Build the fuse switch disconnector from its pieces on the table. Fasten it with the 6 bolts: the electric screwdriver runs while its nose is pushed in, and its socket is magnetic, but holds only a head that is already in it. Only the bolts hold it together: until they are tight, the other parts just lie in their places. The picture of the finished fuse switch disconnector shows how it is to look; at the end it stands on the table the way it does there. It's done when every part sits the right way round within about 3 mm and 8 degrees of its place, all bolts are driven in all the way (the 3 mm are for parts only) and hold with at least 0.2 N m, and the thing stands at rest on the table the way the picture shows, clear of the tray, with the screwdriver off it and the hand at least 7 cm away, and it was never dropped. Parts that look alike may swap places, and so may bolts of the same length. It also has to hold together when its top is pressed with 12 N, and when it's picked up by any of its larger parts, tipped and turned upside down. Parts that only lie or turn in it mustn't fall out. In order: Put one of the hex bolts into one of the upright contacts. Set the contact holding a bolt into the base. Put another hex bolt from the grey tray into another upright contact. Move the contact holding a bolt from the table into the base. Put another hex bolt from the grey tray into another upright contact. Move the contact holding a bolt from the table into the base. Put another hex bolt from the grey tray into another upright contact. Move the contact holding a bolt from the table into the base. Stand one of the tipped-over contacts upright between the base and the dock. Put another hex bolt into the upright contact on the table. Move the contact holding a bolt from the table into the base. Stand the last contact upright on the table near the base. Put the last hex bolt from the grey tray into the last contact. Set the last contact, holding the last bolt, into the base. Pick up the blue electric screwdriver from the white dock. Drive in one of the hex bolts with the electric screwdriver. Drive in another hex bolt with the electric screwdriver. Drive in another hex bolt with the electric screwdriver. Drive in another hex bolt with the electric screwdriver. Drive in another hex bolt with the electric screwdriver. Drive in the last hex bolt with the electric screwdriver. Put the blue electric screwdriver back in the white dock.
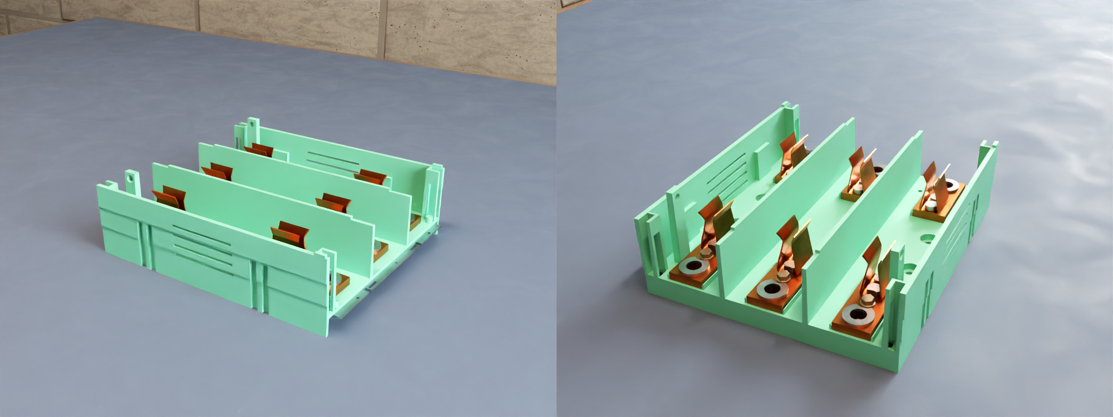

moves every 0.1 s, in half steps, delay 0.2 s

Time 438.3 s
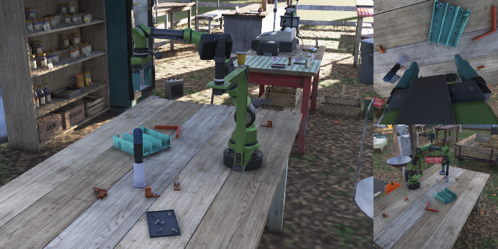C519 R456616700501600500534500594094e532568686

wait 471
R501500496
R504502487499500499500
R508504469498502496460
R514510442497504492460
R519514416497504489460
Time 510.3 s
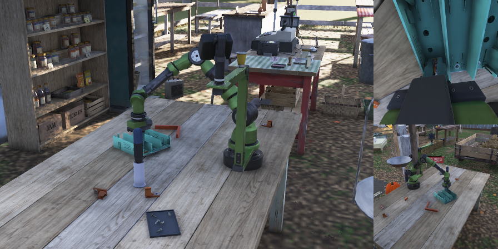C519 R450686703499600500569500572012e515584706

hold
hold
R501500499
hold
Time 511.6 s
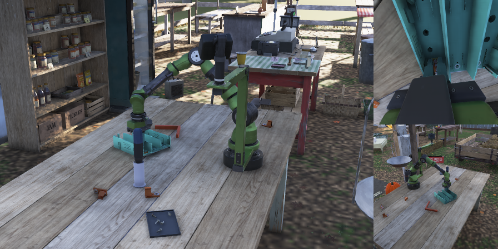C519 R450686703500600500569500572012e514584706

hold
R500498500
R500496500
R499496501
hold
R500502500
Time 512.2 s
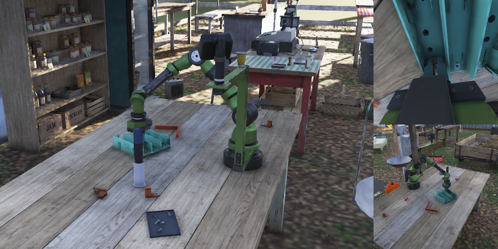C519 R450686703500600500569500573012e515584706

hold
R500502500
hold
hold
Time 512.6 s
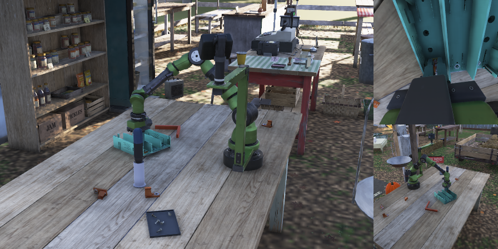C519 R450686703500600500569500572012e515584706

hold
hold
hold
hold
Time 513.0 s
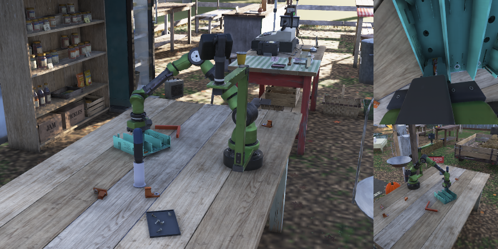C519 R450686703500600500569500573012e514584706

hold
hold
hold
hold
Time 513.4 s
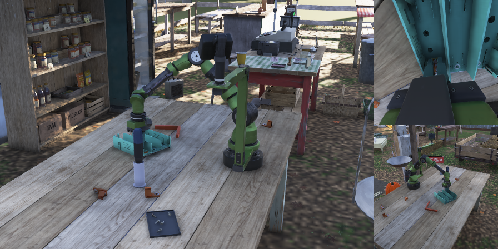C519 R450686703500600500569500573012e514584706

hold
hold
R500500500500500500514
R500500500500500500510
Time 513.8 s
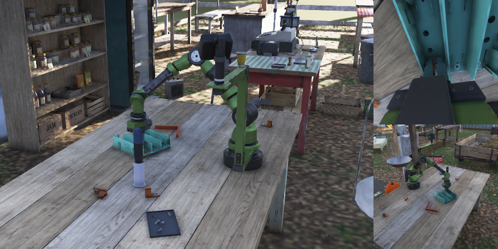C519 R450686703500600500569500573012e514584706

hold
hold
hold
hold
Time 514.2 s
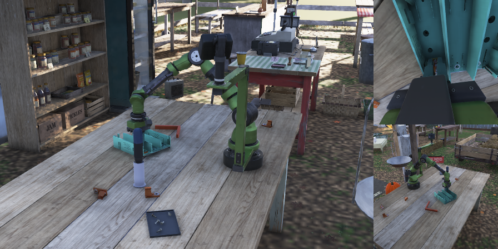C519 R450686703500600500569500572015e514584706

hold
hold
hold
hold
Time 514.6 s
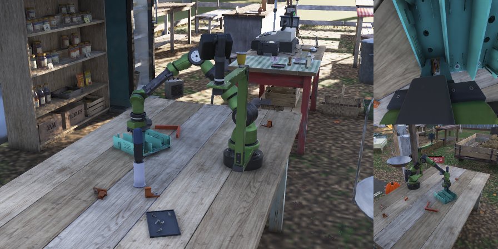C519 R450686703500600500569500573022e514584706

hold
hold
hold
hold
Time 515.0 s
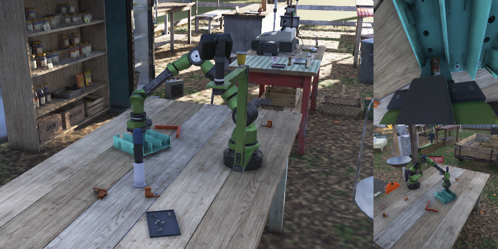C519 R450686703500600500569500572022e514584706

hold
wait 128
R501496501
R501486501
R501468501
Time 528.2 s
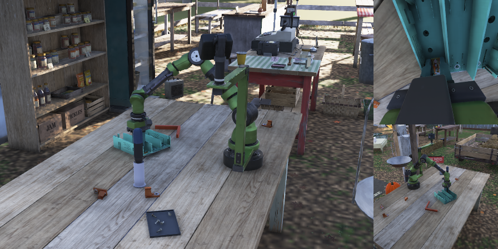C519 R450686703500600500569500573022e514584706

R500450500
R499440499500494500500
R497438492498484496500
R492440479497472494506
